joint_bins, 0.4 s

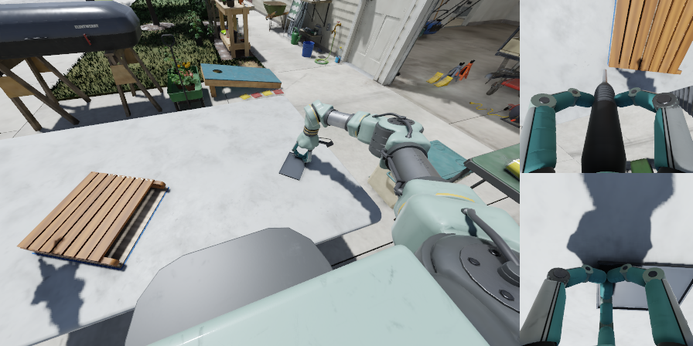R joints 75 44 -90 60 -121 89 60, 584 -399 766, 0 0 -100, -35 94 0, 2, tips 0 -9 132, 9 5 133, -8 4 132. L joints 116 56 -119 37 -119 123 -145, 489 633 1040, -4 -2 -100, 18 -98 1, 28, tips 0 21 132, 20 -15 133, -17 -10 132. Torso joints 328. Base. Head -18 50. Camera 99 -22 1357, 60 -20 -77, -31 -95 0

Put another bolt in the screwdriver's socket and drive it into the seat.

128 128 128 128 128 128 128 0 128 129 127 126 127 126 130 126 126 128 128 128 128 128 128 128 23 128 128 128 128 128 128 128 128 128 128 128 128 128 128 128
